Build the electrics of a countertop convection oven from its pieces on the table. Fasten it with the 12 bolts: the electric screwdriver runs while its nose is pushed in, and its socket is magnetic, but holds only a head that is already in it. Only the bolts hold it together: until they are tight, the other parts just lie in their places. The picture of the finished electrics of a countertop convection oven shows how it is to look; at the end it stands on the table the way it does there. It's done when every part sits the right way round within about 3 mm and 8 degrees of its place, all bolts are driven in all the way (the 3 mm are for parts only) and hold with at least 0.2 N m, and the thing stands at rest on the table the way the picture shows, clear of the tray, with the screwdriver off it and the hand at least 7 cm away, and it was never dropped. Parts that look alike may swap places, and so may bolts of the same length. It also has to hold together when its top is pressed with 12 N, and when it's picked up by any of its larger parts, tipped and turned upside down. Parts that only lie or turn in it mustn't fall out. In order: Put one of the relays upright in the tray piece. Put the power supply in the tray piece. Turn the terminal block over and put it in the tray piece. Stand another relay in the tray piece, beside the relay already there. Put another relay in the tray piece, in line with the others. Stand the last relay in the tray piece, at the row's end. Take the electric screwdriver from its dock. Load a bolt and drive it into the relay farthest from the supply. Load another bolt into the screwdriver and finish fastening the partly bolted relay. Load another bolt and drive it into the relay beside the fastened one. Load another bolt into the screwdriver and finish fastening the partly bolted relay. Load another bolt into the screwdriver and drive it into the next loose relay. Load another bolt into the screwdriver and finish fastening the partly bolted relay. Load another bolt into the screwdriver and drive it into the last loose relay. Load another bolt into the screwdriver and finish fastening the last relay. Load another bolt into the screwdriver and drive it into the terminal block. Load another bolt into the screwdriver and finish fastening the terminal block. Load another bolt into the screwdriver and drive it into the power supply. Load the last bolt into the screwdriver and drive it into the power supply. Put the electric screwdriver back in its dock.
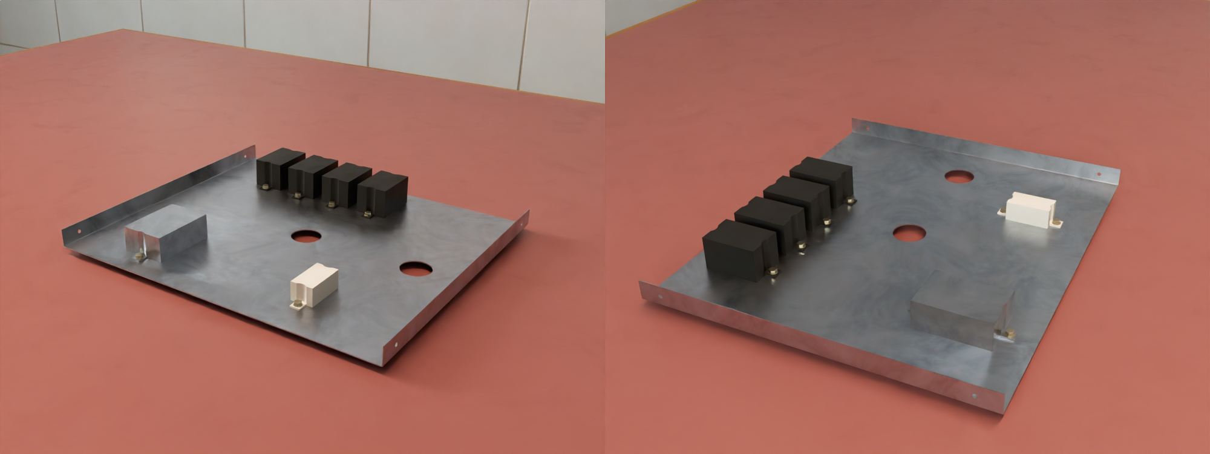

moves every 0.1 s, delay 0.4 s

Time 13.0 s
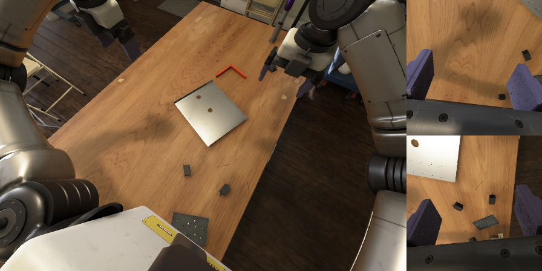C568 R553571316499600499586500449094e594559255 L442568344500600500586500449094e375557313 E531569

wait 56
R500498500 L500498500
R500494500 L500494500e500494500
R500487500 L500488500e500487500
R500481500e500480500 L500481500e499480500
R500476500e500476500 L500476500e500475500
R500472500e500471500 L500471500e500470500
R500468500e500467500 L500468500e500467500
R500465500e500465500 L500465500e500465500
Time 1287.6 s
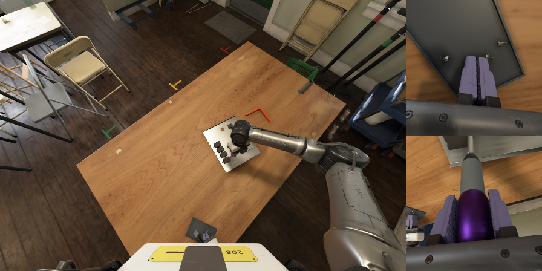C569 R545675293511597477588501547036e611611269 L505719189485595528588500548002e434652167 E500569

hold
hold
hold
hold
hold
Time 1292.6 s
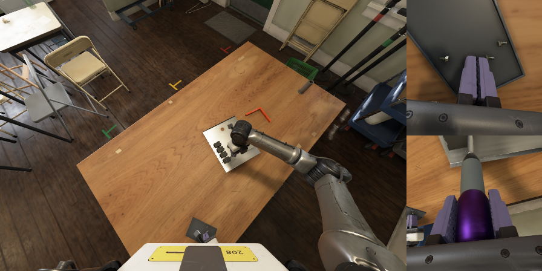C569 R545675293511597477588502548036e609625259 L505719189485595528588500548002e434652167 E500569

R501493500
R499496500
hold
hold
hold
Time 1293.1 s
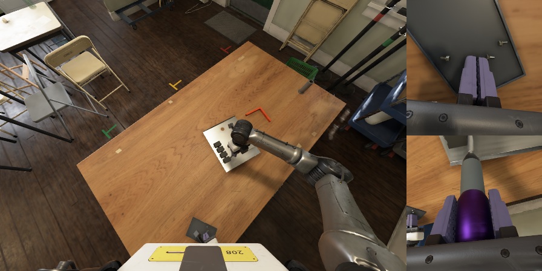C569 R545672293511597478588501547036e609624260 L505719189485595528588500548002e434652167 E500569

hold
hold
hold
hold
hold
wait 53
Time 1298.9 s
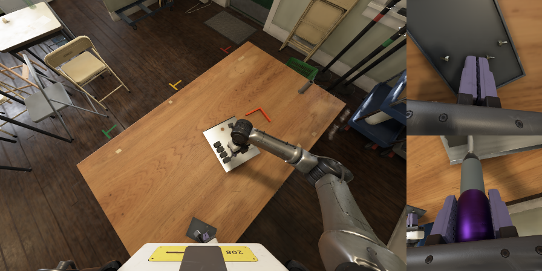C569 R545672293511597477588501547036e609624260 L505719189485595528588500548002e434652167 E500569

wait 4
R500497500 L500498500
R500495500 L500494500
R501491501 L501489503499500499500
R501488501e504491506 L501485508498501498500e494501504
R501483501500501500500e506485509 L502485517496501496500
R500480501501503500500e508481511 L502488527493502493500
R499479499501507500500e508481509 L503493536490502490500
R497481496502512500500 L501496543488503489500
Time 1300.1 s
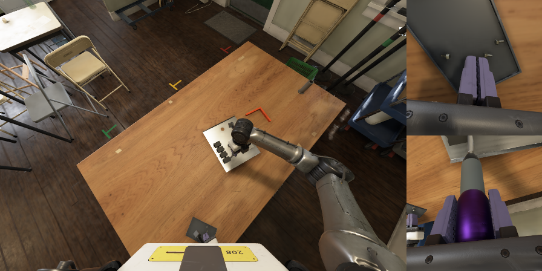C569 R545669293511597477588501547036e610623261 L505715190487596526588499547002e432652167 E500569

R494484493503519500500e505496499 L501497548486503488500
R492487491504524500500 L502497549486503488500
R490489490504528500500 L503497550486503489500e497510540
R490492489504531501500 L504497549486503490500
R489494489504532501500 L503497549486502491500
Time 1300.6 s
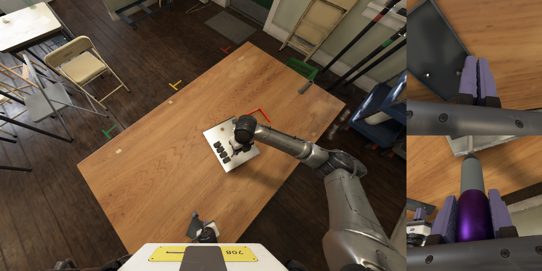C569 R544660291508597479595499531036e613617263 L506711208504600508589493544002e427656178 E500569

R491494490503532501500 L501497547485500491500
R490493489501533502500 L501496547484498491500
R490492489501533502500 L502496547484497491500e509502539
R490491489500532502500 L503497548484495492500
R490491489499532503500 L503498551484493492500
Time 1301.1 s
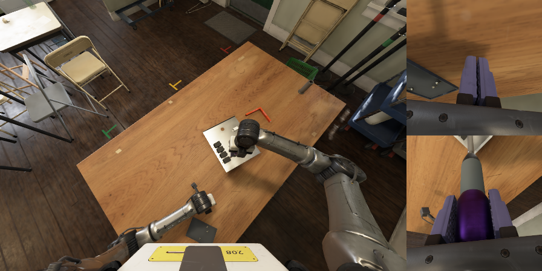C569 R539656286497599484597499477036e614620259 L507709234522596482589488544002e428659198 E500569

R489491489498532504500 L503498551484491492500
R489492489497531504500 L503497550484489491500
R489493492497528503500 L503496549485486491500
R489495495497524502500 L502494548485483491500
R489497500497518502500e492507499 L504494545485482492500
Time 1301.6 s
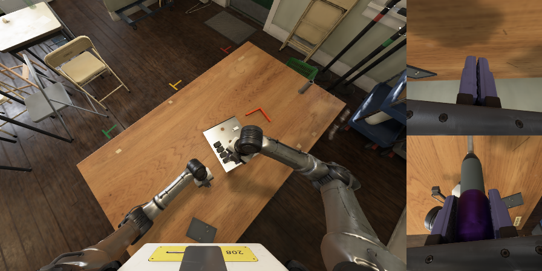C569 R533651279484598489564502423036e613626254 L508708262541581457581490558002e436659219 E500569

R488499504498513502500 L506495542486482492500
R488500509499508501500 L511497533490484494500
R486501512 L515498520493487496500
R488502512 L517499505496492498500
R490501510 L517500495498497499500
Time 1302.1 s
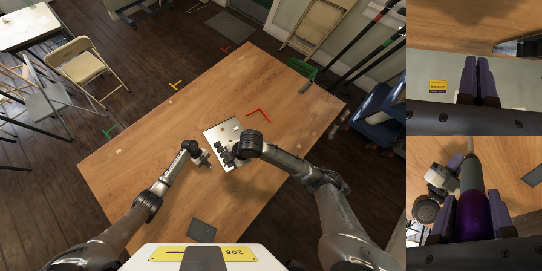C569 R528650278477597491535499406036e609631251 L510705283564562454561496579002e445656235 E500569

R494500507 L514501492
R495499504 L511500493
R498499502 L506499496
R499499501
hold
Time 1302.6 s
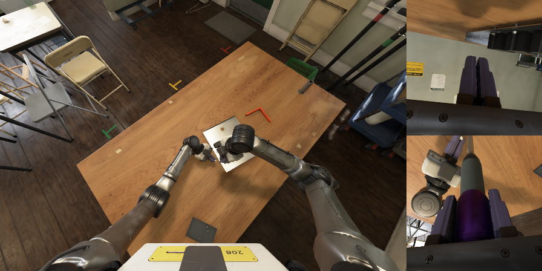C569 R522651283477597491533499405036e603633255 L519705286572555458551500586002e451655236 E500569

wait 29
R500500501
R499502501
R498504501
R497504502
R497503502
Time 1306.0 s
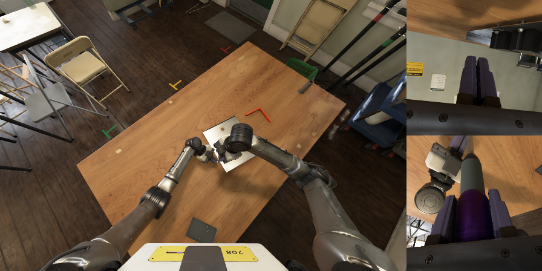C569 R521651284477597491533499405036e602633256 L520705286572555458551500586002e452655235 E500569

R499502502
R500501501
R500502501
R499502500
R499502500
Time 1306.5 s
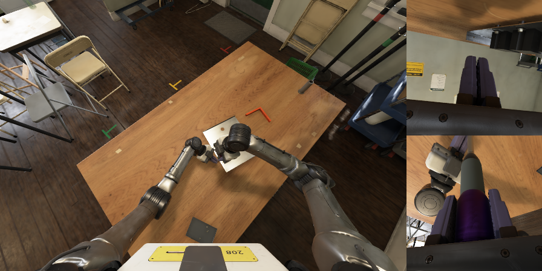C569 R520653285477597491533499405036e601634256 L520705286572556458551500586002e452655235 E500569

hold
R500500500
hold
L500499500
hold
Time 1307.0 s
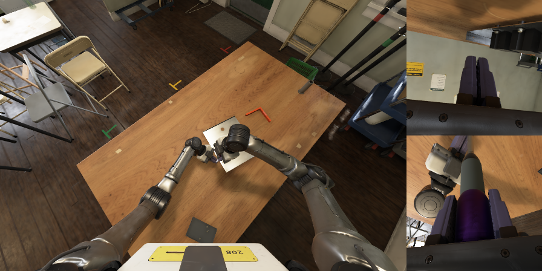C569 R520654285477597491533499405036e601634255 L520705286572556458551500586002e452655235 E500569

L500499500500500499500
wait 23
R501500500
hold
R502500499
hold
hold
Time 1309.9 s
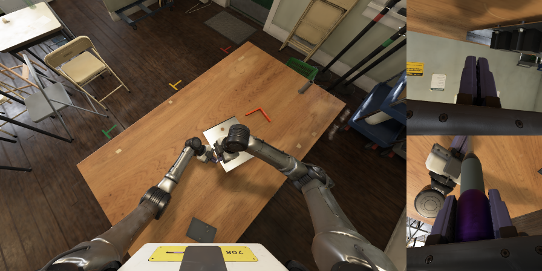C569 R520654285477597491533499405036e601634255 L520705286572555458551500586002e452655235 E500569

hold
hold
hold
R500500500
hold
hold
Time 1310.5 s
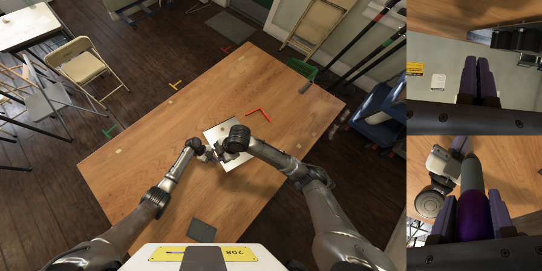C569 R520654284477597491533499405036e601634255 L520705286572555458551500586002e452655235 E500569

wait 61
R500500500
hold
R500500500500497500500
R500500500500492500500
R500500499500484500500
R500500498500476499500
R500501498500469499500
R501501499500464500500e499487517
R501500499500463500500e502478522
R502499499500463500500e502476523
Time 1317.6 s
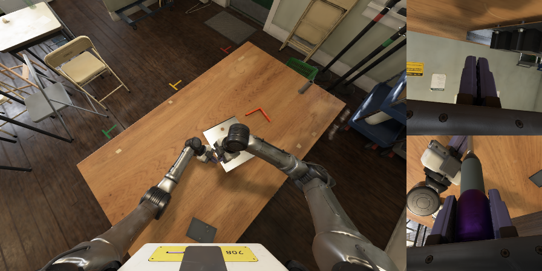C569 R520655284479597487552500415036e601632257 L520705286572555458551500586002e452655235 E500569

R502498499500462500500
R502499499500462500500e496483518
R502499499499462500500e497477521
R503499500499463500500
R503498500500464500500
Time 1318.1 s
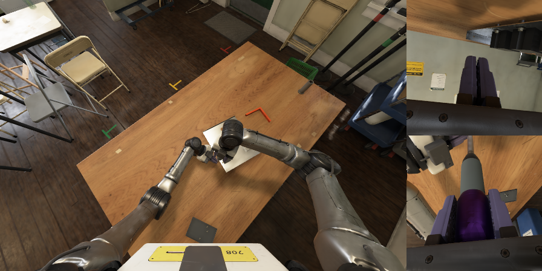C569 R521655283491597477594500465036e601623267 L520705286572555458551500586002e452655235 E500569

R502499499499466500500e495479516
R502499500499472500500
R502499502499480500500e497486511
R501500500499489499500
hold
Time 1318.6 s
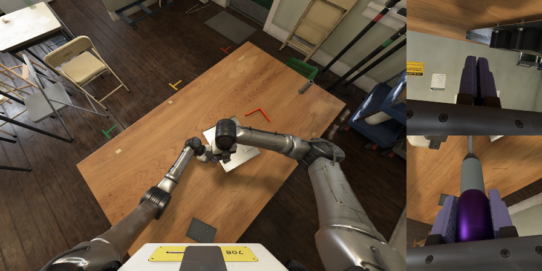C569 R522655283507597476596501530036e599613276 L520705285572555458551500586001e452655235 E500569

R500500500499499500500
hold
hold
hold
hold
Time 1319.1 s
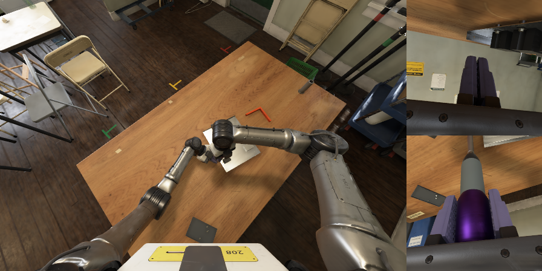C569 R523654283511597478588501548036e598609279 L520704286572555458551500586001e452655235 E500569

hold
hold
hold
hold
hold
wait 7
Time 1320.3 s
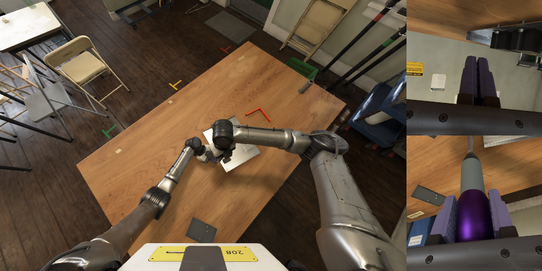C569 R523655284511597478588501548036e598609279 L520704286572555458551500586001e452655235 E500569

hold
hold
hold
hold
hold
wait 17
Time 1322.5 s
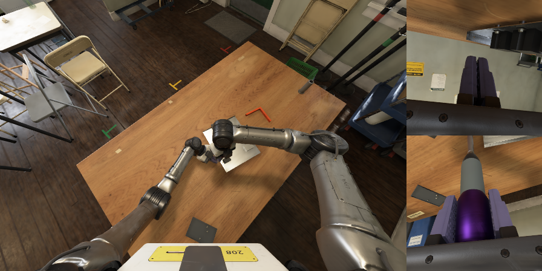C569 R523655284511597478588501547036e598609279 L520704286572555458551500586001e452655235 E500569

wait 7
R501500500
R501500500500502499500
R501500500500506499500
R500500500500514499500
R499500500499523500500
R498500500500530499500
R497500499500534499500
R497500500500536499500
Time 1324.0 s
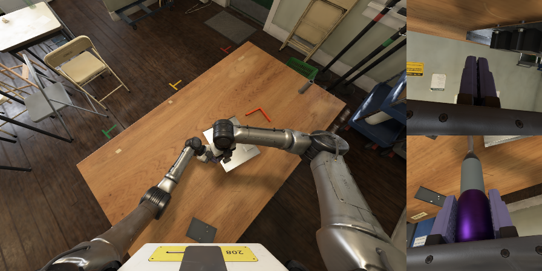C569 R523655283508597476594501535036e599610278 L520704286572555458551500586001e452655235 E500569

R497500501500538500500
R498500501500538500500
R498500501500538500500e509507488
R498500501500538500500
R498500502500538500500
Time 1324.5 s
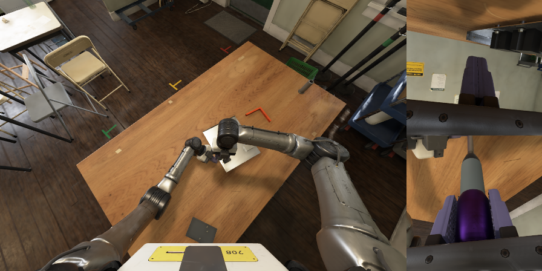C569 R521655283495597475598499479036e602615273 L520704286572555458551500586000e452655235 E500569

R499500502500536500500
R499500502500535500500
R499500502500530500500
R499501501500522500500
R500501501500514501500
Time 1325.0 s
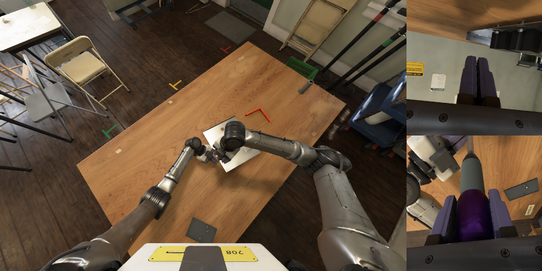C569 R520655284482597484563499422036e606620266 L520705286572555458551500586001e452655235 E500569

R500501501
R500500501500502500500
hold
hold
hold
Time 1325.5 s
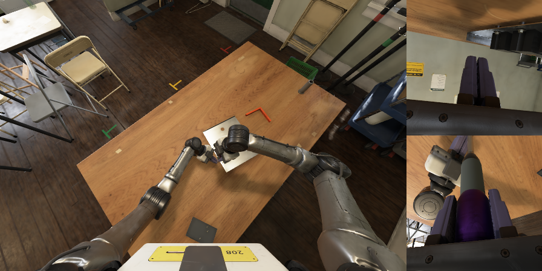C569 R520655284477597491532499405036e607623263 L520705285572555458551500586001e452655235 E500569

hold
hold
hold
hold
hold
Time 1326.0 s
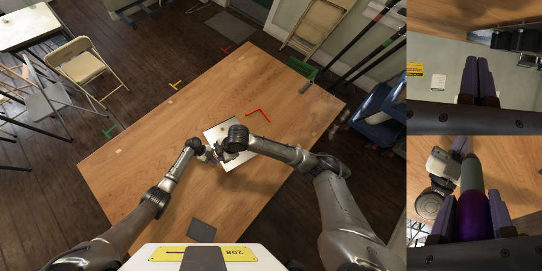C569 R520655285477597491531498405036e607623263 L520705286572555458551500586000e452655235 E500569

hold
hold
hold
hold
hold
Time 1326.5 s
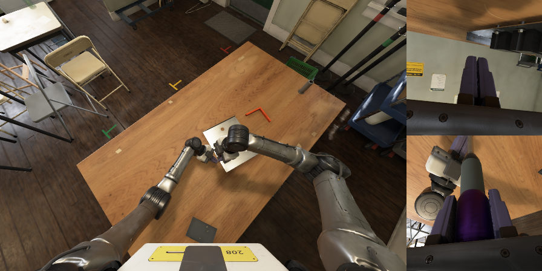C569 R520655284477597491532498405036e607623263 L520705286572555458551500586001e452655235 E500569

hold
hold
hold
hold
hold
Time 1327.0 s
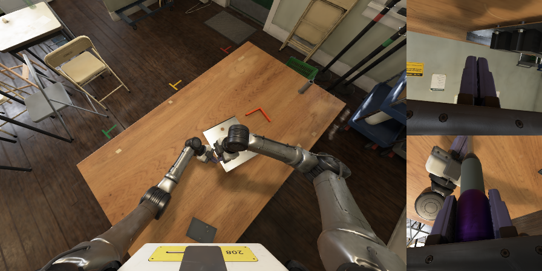C569 R520655285477597491532498405036e607623263 L520705286572555458551500586001e452655235 E500569

hold
hold
hold
hold
hold
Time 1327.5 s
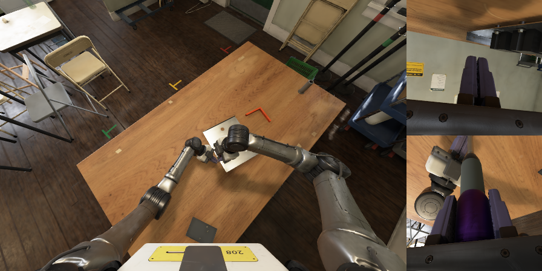C569 R520655285477597491532498405036e607623263 L520705286572555458551500586001e452655235 E500569

hold
hold
hold
hold
hold
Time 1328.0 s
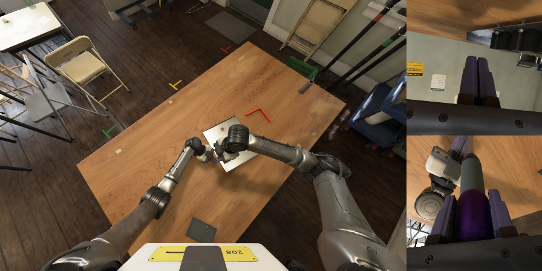C569 R520655284477597491532498405036e607623263 L520705286572555458551500586001e452655235 E500569

hold
L501500500
hold
hold
L500500500
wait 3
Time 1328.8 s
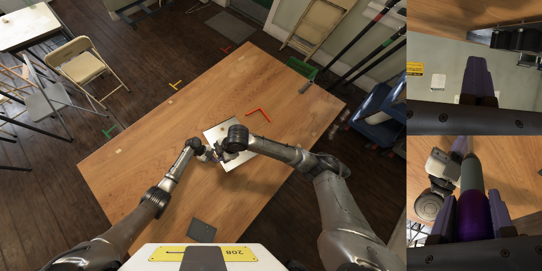C569 R520655284478597490532498405036e607623263 L520705286572555458551500586000e452655235 E500569

hold
hold
hold
hold
hold
hold
hold
hold
hold
R500499500500500500500 L500500500
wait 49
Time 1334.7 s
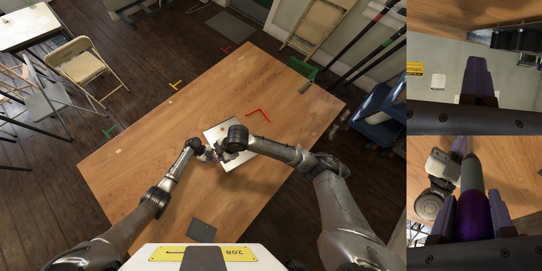C569 R520655284478597490532498405036e607623263 L520705286572555458551500586000e452655235 E500569

hold
hold
hold
hold
hold
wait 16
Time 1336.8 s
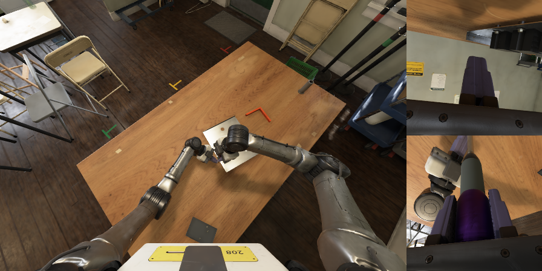C569 R520655284478597490532498405036e607623263 L520705286572555458551500586000e452655235 E500569

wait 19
L500500500500500500516
hold
hold
hold
hold
hold
hold
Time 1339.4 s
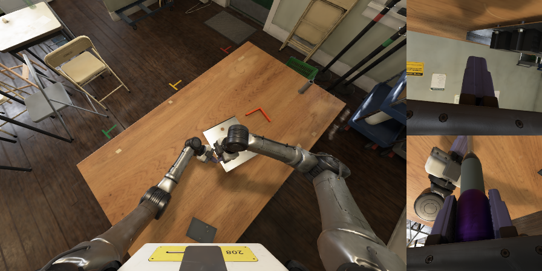C569 R520655284478597490532498405036e607623263 L520705286572555458551500586008e452655235 E500569

R501498500
R502497499
R502496498
R502496496
R502495492
R501496489
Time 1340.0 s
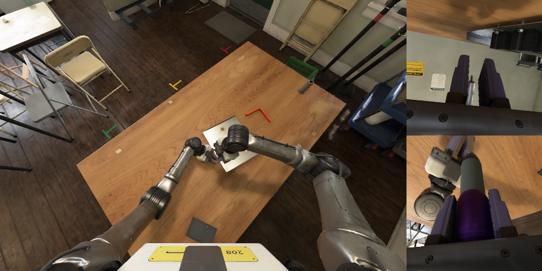C569 R520655284478597490532498405036e607623263 L520705286572555458551500586016e452655235 E500569

R499499486
R498501485
R497501487
R498501491
hold
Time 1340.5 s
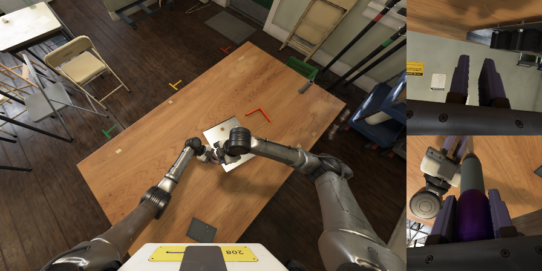C569 R521654280478597491532498405036e608623262 L520705286572555458551500586016e452655235 E500569

hold
R500499500
hold
hold
hold
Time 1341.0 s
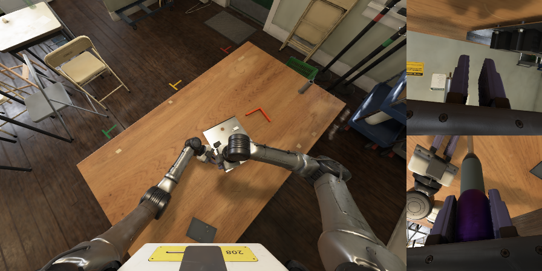C569 R520655276478597490532498405036e608625260 L520705286572555458551500586016e452655235 E500569

hold
hold
hold
hold
hold
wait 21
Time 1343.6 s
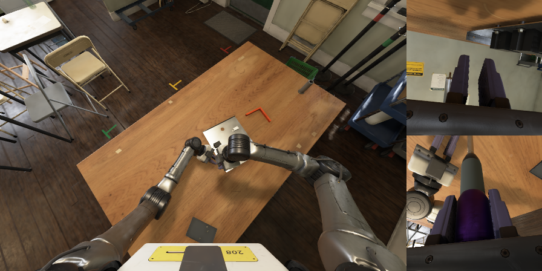C569 R520655276478597490532498405036e608625260 L520705286572555458551500586016e452655235 E500569

hold
hold
hold
hold
hold
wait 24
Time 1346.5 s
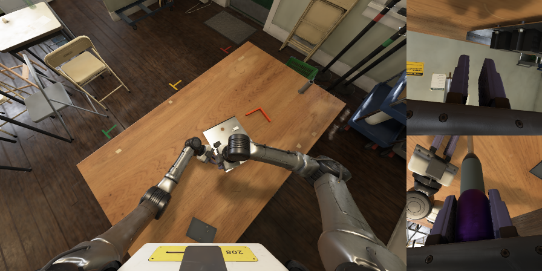C569 R520655276478597490532498405036e608625260 L520705286572555458551500586016e452655235 E500569

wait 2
L500500501
R501498500 L497500502
R503497500500499500500 L493499504
R505496502501496499500 L487499504502502500500
R507496506502492498500 L484499502504505499492
R511497514503488498500 L484500493509512499500
R514498520504484497500 L487501482515519498500
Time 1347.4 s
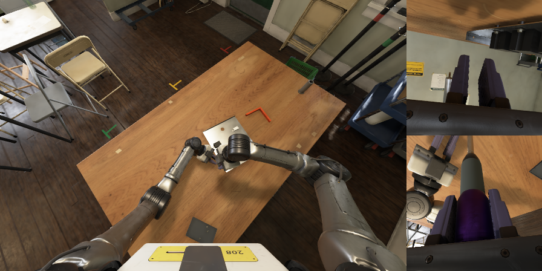C569 R520654276478597490532498405036e608624260 L519705286572555458551500586016e451655236 E500569

R517499526505479496500 L492502467521527496500
R517501531505475495500 L495504455525533495500
R516502535504473495500 L497504450527535495500
R515502537503473495500 L498503449528535495500
R516503538502473496500 L499503449527534495500
